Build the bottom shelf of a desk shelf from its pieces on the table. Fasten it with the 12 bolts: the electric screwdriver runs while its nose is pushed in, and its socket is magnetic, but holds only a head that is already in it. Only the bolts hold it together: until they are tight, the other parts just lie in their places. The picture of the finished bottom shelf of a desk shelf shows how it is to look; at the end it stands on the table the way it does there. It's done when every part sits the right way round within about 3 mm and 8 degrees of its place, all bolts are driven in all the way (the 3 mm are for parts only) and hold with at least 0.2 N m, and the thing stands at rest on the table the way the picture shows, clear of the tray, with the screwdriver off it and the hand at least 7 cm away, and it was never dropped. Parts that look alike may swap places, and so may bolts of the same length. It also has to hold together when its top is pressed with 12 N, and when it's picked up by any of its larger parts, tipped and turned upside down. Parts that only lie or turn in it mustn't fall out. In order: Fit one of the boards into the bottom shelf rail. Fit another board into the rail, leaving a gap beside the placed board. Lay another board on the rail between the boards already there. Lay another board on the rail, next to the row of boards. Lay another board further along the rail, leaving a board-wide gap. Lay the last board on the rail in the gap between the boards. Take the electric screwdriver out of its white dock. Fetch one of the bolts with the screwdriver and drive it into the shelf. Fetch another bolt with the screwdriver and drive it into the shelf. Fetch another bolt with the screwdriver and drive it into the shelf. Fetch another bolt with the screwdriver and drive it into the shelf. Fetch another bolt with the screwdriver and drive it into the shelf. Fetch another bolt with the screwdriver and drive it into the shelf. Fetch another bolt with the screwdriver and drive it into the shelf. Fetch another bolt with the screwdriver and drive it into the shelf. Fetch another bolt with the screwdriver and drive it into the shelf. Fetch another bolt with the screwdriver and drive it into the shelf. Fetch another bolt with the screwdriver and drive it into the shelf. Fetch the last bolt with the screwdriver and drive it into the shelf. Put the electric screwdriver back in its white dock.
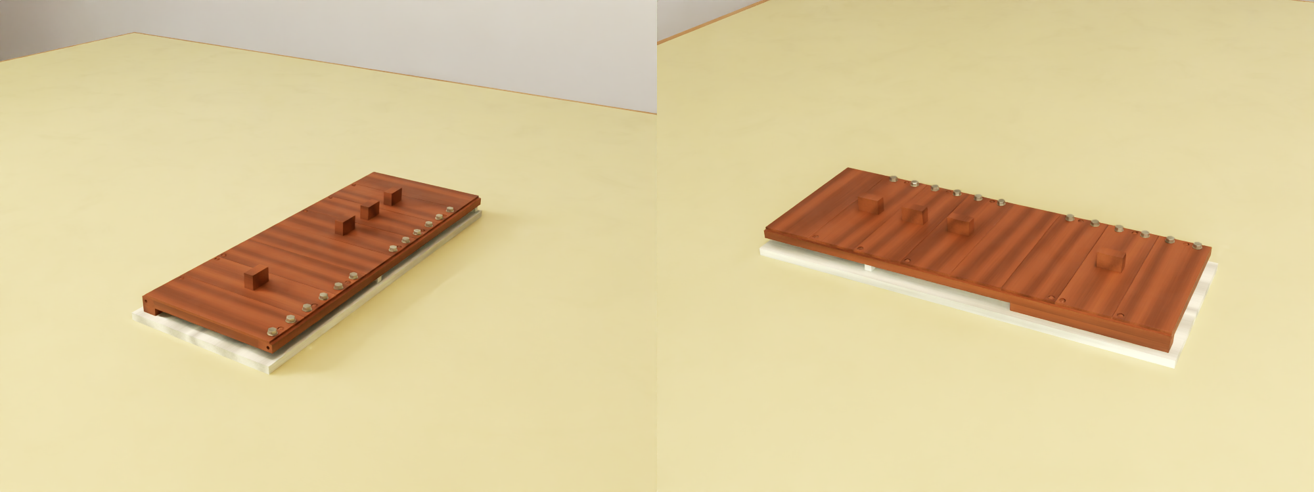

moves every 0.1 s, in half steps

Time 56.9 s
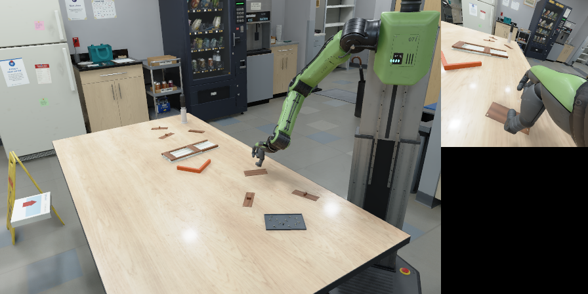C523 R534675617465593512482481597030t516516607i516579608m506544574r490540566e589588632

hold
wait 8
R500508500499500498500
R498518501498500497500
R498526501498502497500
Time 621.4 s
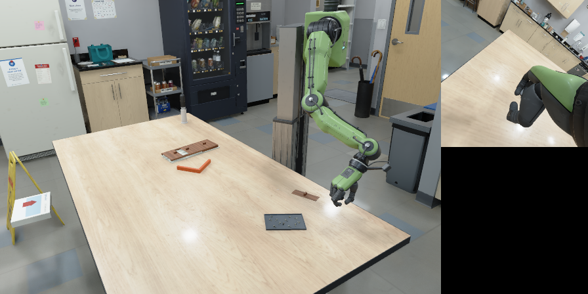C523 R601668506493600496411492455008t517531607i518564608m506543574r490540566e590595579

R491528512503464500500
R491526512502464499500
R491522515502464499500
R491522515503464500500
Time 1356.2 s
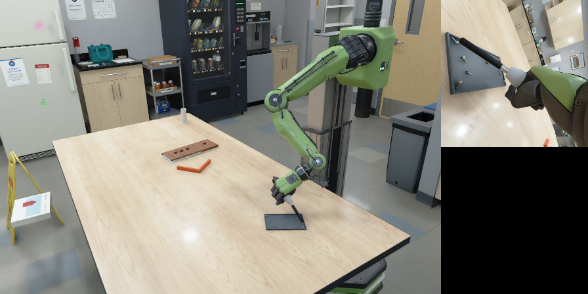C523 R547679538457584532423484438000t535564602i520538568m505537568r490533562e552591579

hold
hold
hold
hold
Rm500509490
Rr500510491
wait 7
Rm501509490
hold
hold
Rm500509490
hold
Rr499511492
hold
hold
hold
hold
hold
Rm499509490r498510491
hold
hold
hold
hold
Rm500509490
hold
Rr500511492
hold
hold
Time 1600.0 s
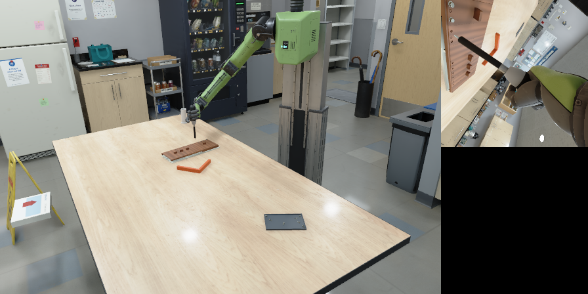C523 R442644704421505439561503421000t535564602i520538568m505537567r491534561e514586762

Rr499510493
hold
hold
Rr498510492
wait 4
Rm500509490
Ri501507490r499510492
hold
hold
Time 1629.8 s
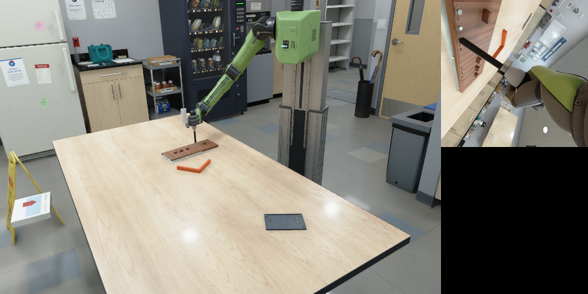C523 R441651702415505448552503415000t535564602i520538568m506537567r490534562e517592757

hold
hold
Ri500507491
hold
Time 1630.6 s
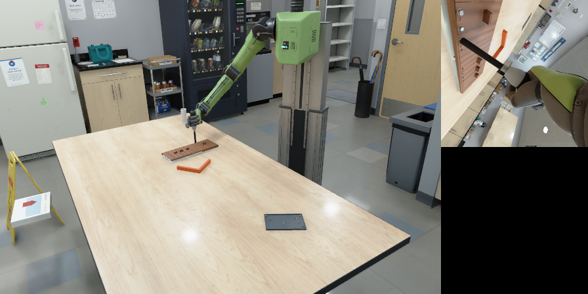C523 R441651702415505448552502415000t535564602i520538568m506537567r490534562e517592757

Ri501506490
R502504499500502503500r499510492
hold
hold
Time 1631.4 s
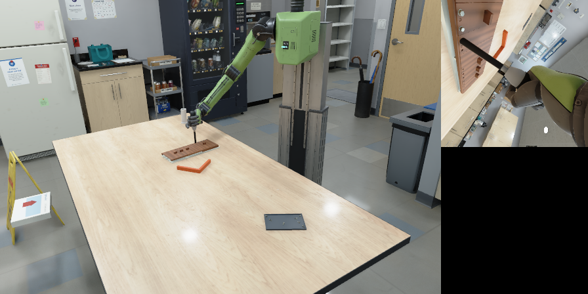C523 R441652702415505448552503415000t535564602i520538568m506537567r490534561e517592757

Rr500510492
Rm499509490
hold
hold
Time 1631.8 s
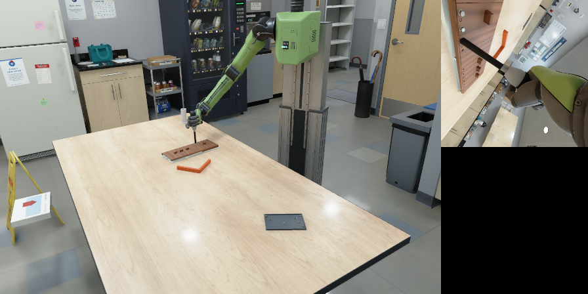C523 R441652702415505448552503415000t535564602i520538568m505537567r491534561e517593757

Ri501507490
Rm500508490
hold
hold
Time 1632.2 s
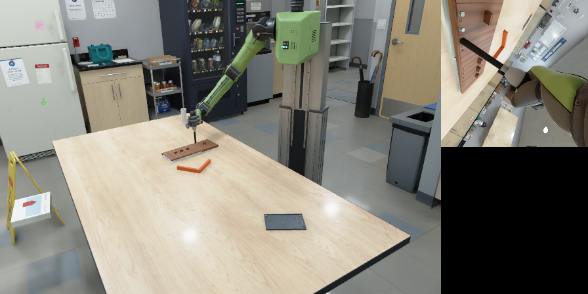C523 R441652702415505448552503415000t535564602i520538568m505537567r491534561e517592757

hold
hold
Rm501509490
Ri500506490
Rr499510492
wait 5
Ri501506490
Rm500508490
R500500500
R503498500497500502500
R503496500497498502500
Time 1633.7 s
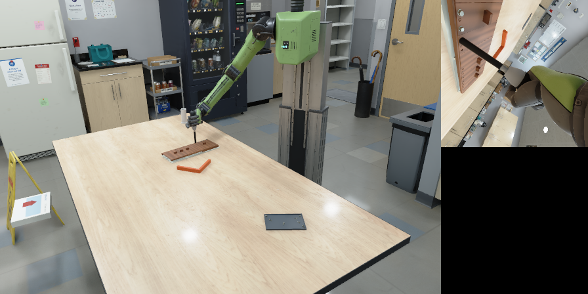C523 R441651702415505448552502415000t535564602i520538568m506537567r491534561e517592757

R504494499500498503500
R508498491506496505500
R512500480513496510500
R516500475520498512500
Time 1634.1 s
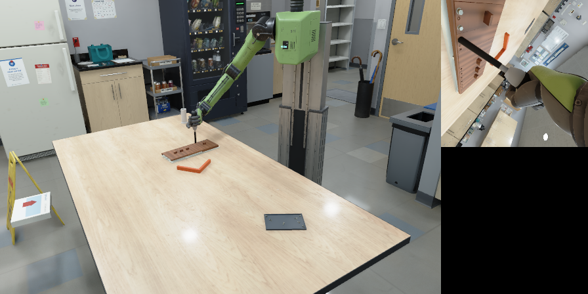C523 R443651700416504446554508416000t535564602i520538568m506537567r491534561e518591759

R518502471524498514500
R518504471524500514500
R518504471524500514500m499509490r498510492
R518506474524502514500
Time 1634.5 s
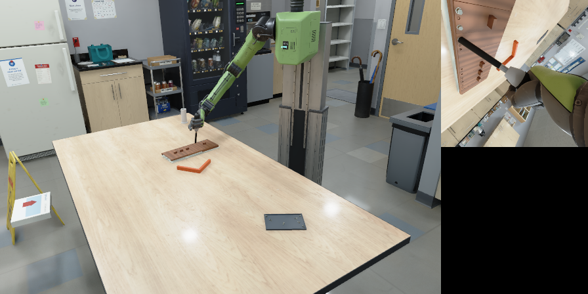C523 R447652694415505447552531420000t535564602i520538568m505537567r490534561e520589764

R516506472522504516500
R515508473522504516500
R514508479519504515500m500509490
R509502485513502510500
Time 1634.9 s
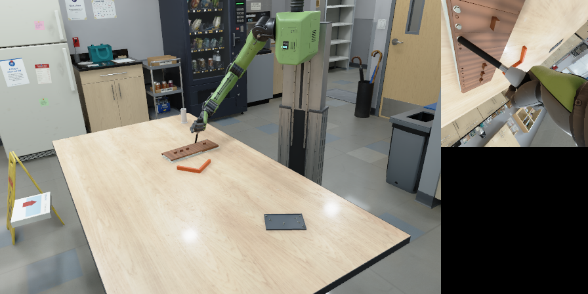C523 R450654689413503450545548425000t535564602i520538568m505537567r490534561e523590765

R504494495505498504500r500510492
R497486500
R490486500
R493490501i502506490
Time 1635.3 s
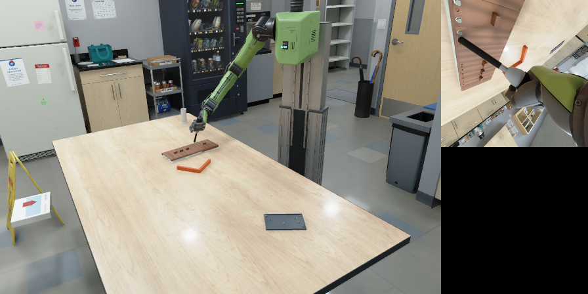C523 R449652688414503449546549426000t535564602i520538568m505537567r491534561e522589766

Rm501509490
hold
hold
hold
Ri501507490
hold
Ri500507490
Rm499509491
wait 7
Rm500509490
hold
Rr498510493
hold
hold
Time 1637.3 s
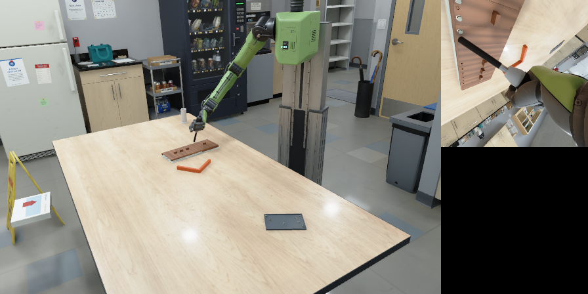C523 R448652688414503449546549426000t535564602i520538568m506537567r491534562e522589766

hold
hold
hold
Rm501509490r500510492
Ri501506490
hold
hold
hold
hold
Rm500509490
hold
hold
hold
Rm499509490
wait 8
Rm500509490r498510492
hold
hold
hold
hold
Rr499510492
Rm501509490
Rr500510492
hold
hold
hold
hold
hold
Rm500509490
hold
hold
Rm499509490
hold
hold
hold
hold
hold
Rr499510492
hold
hold
hold
Rm500509490
hold
Ri501507491
hold
hold
hold
Rm501508490
hold
hold
Rr498510492
Ri501506490
hold
Rm500509490
Rr499510492
hold
hold
hold
Rm499509490
hold
hold
Rr500510492
hold
hold
Rm500509490
hold
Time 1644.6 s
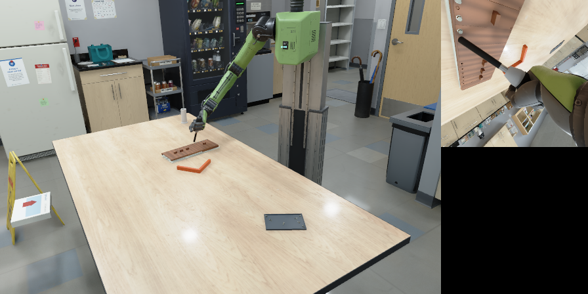C523 R448652688414503449546549426000t535564602i520538568m506537567r491534561e522589766

hold
hold
hold
Rr499510492
hold
hold
hold
hold
Rm501509490
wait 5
Rm500509491
hold
hold
Rm499509490
Rr498510492
hold
hold
hold
hold
Rr499510492
hold
Ri500506490
Rr500510492
Rm500509490
hold
hold
hold
hold
Rm501509490
Ri501506490
hold
hold
hold
hold
Rm500509490
hold
Rr499510493
Rm499509490
hold
hold
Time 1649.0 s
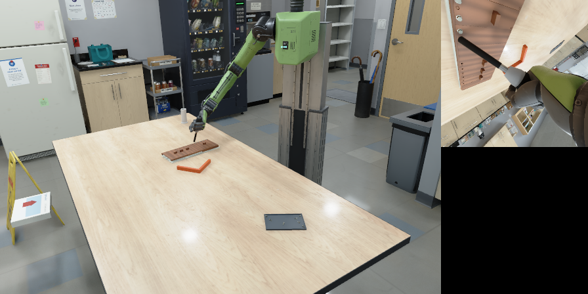C523 R448652688414503449546549426000t535564602i520538568m505537567r491534562e522589766

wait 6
Rr498510492
Rm500508490
hold
hold
Rm501509490
Ri501506490r499510492
hold
Rr500510492
R500496497
R494490482497502500500
R488482461493506501500
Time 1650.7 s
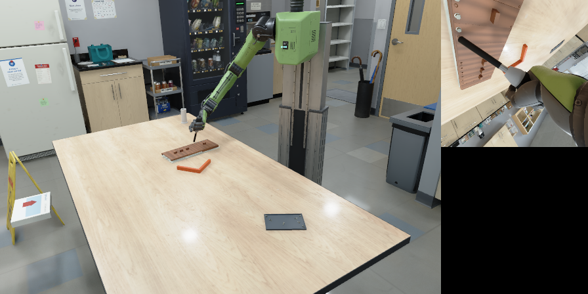C523 R448651687414502449545548425000t535564602i520538568m506537567r491534561e522589765

R479472438490508503500m500509490
R475464418485510504500
R471458411484512502500
R471456411484512502500m499509490
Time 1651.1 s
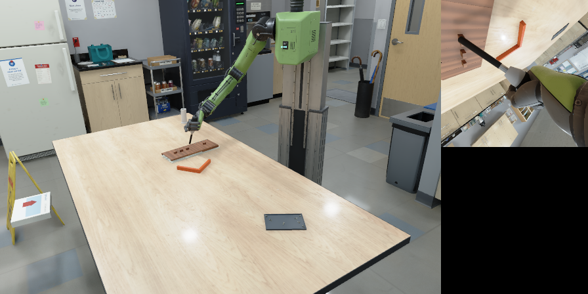C523 R443645674411496454540543419000t535564602i520538568m506537567r491534561e521596756

R471454414484512502500
R472454415484512499500
R473452417485510497500
R476450414485510497500
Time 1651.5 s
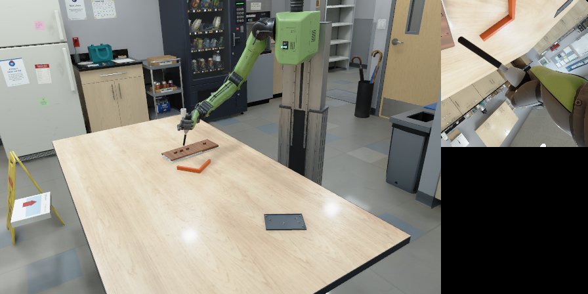C523 R437636656408490463532533411000t535564602i520538568m505537567r491534561e520602741

R478448416486510495500
R481446416486508495500
R482444418488508494500
R482444418489508493500
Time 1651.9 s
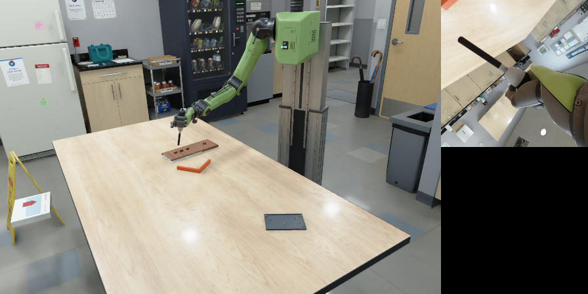C523 R431625638405489471526522406000t535564602i520538568m505537567r491534561e518606725

R485444418488506491500m500509490r499510492
R489444417488506491500
R492442418490504490500
R493440419491504489500
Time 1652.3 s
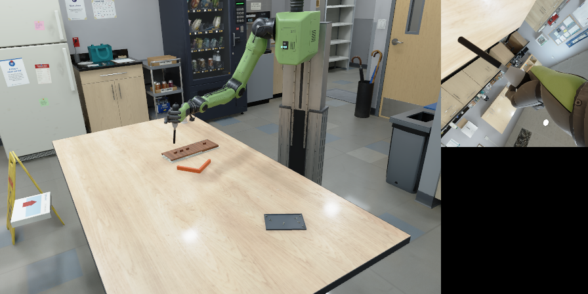C523 R427612619403492477522512403000t535564602i520538568m505537567r491534561e516605708

R494438421493504488500
R494438421494502489500
R497434421494502489500
R500436422496500488500
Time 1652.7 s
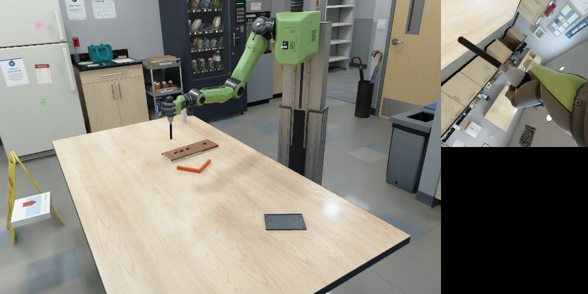C523 R425600602402498480520506402000t535564602i520538568m505537567r491534561e514601691

R501442433499500488500m501509490
R504454449500500490500
R505474474r498510492
R504490492
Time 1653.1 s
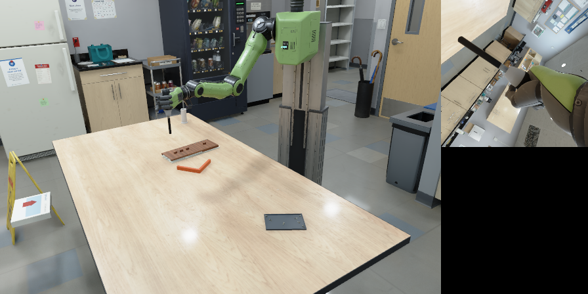C523 R424591591402504480520504402000t535564602i520538568m506537567r490534561e512595680

R504498499499500498500
Rm500509490
Rr499510492
hold
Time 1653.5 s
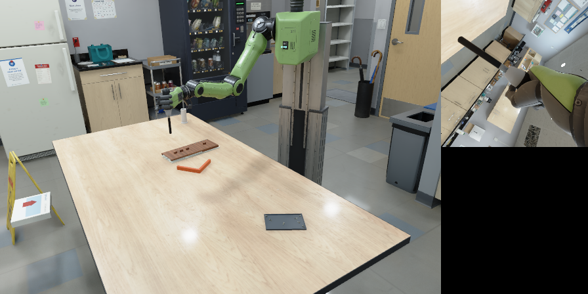C523 R425591591402504480520503402000t535564602i520538568m506537567r490534561e512595680

hold
hold
R504498495 B500500506
R515498481500498500500m499509490 B500500517
R532498457500494500500 B500500532
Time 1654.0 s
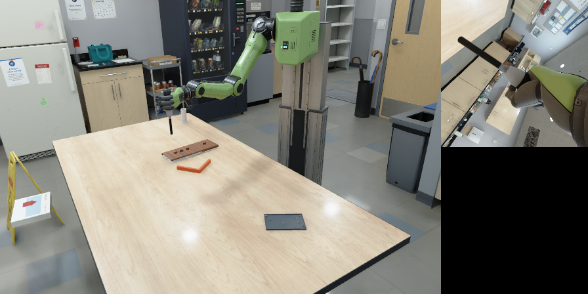C523 R428590587403504477523503403000t535564602i520538568m506537567r490534561e513595678

R546498439499492498500r500510492 B500500544
R552498434500492497500 B500500554
R554498443502492499500 B500500563
R552498452500492500500 B500500570
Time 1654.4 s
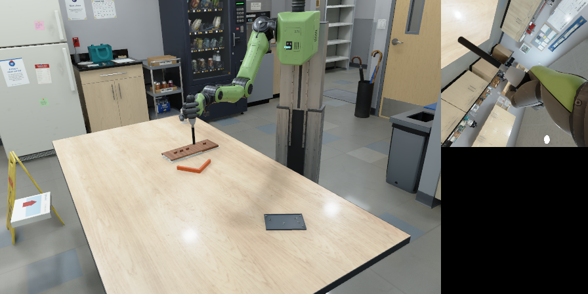C523 R453591555408504460540503408000t535564602i520538568m505537567r491534561e524593657

R547498463500494500500 B500500575
R540498474502494499500 B500500579
R532498483502496499500 B500500580
R523498490m500509491 B500500579
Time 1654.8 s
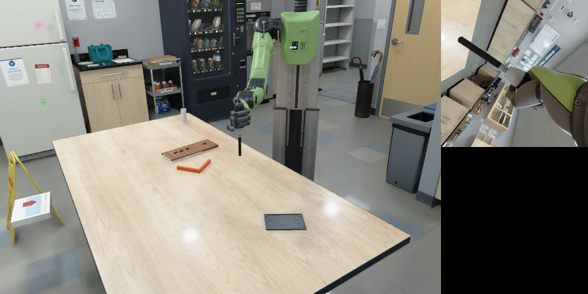C523 R506591518424504435565504424000t535564602i520538568m505537567r491534561e542592639

R509496498 B500500576
R494498505 B500500570
R477498510499502498500 B500500562
R461498515499504498500m501509490 B500500553
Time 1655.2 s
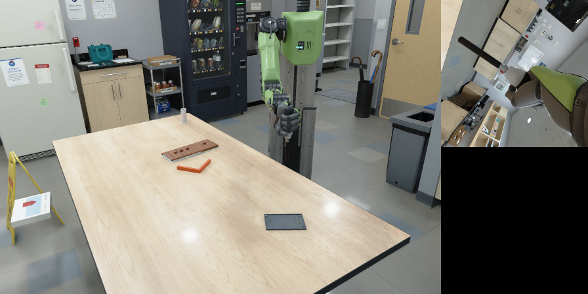C523 R542591504437504422578503437000t535564602i520538568m505537567r491534561e556592628

R447498516502506499500r499510493 B500500542
R438498518502506499500 B500500531
R428498518500508500500 B500500518
R422498520502508499500
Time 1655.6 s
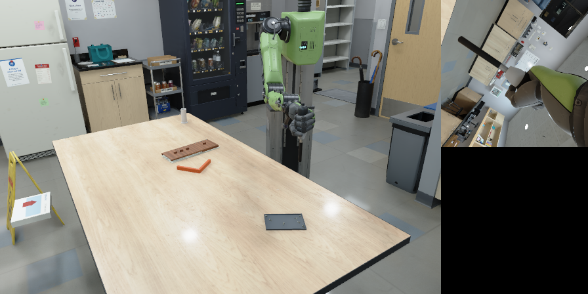C523 R552591501442504418582503443000t535564602i520538568m506537567r491534561e556594626

R425498521502508499500r498510492
R442498517502506499500m500509490
R466498511500504500500
R485496504
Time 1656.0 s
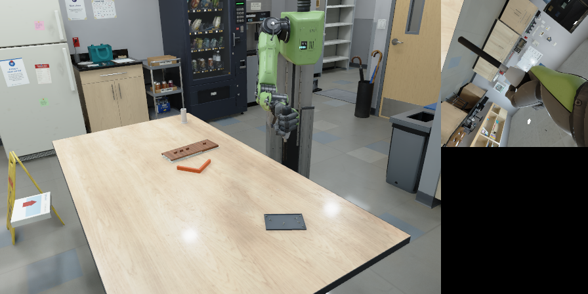C523 R539591504439504421579503439000t535564602i520538568m506537567r490534561e549595629

Rm499509491
R500498500
hold
R498498501502500499500
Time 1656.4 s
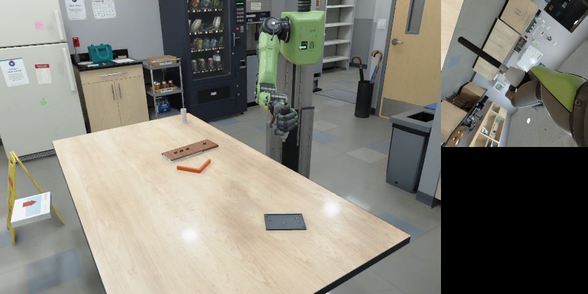C523 R539590504438504421579503438000t535564602i520538568m505537567r490534561e548595629

R501498502r500510493
hold
hold
hold
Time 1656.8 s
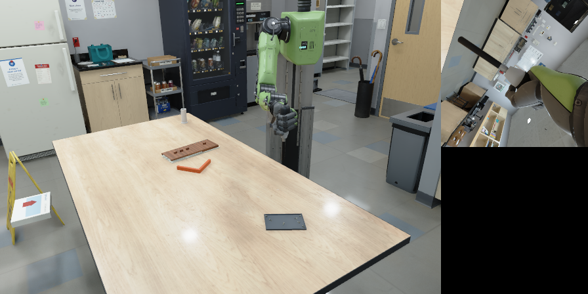C523 R539590504438504421579503438000t535564602i520538568m505537567r491534561e548595629

R501506502m500509490
R501518502e500520500
R501534502e500538500
R500546500e500552500
